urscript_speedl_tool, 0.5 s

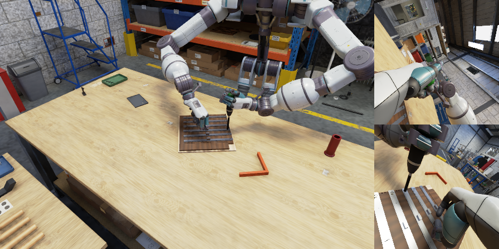R 48 784 1013, 0 100 -1, 54 -1 -84, 1, tips 24 43 133, 27 73 135, 9 54 93. L 158 616 1094, -80 -23 56, 56 7 83, 0, tips 86 -116 98, 31 -58 102, 7 -52 93. Base. Camera 844, -2 60 80, 100 3 0

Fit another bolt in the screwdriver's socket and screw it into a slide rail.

speedl(in_tool([0.000, 0.000, 0.000, 0.00, 0.00, 0.00]), a=5) # right
rq_move(254) # right
set_thumb([0.000, 0.000, 0.000]) # right
set_index([0.000, 0.000, 0.000]) # right
set_middle([0.000, 0.000, 0.000]) # right
speedl(in_tool([-0.010, 0.003, 0.009, 0.00, 0.00, 0.00]), a=5) # left
rq_move(255) # left
set_thumb([0.000, 0.000, 0.000]) # left
set_index([0.000, 0.000, 0.000]) # left
set_middle([0.000, 0.000, 0.000]) # left
set_base([0.000, 0.000, 0.000])
